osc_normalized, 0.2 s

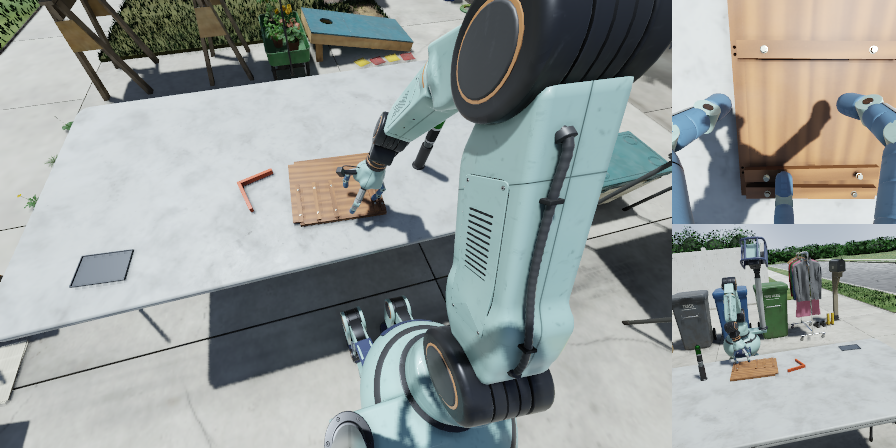R 430 24 50, 2 23 -97, 83 -55 -12, 99, tips 0 -58 146, 50 29 147, -50 29 147. Base. Head -14 62. Camera 40 195 650, 46 -11 -88, -24 -97 0

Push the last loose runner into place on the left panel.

[0.000, 0.000, 0.000, 0.000, 0.000, 0.000, -0.46, 0.000, 0.000, 0.000, 0.000, 0.000, 0.000, -0.008, 0.001, 0.000, 0.000, 0.000, 0.000, 0.000, 0.000]
